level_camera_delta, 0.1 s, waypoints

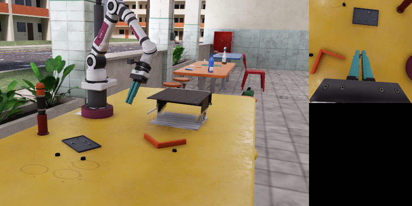R -101 282 1203, -35 88 -32, -66 1 75, 6. Camera 1193, 1 23 97, 100 -3 0

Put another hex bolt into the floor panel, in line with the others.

R531490537492490507494
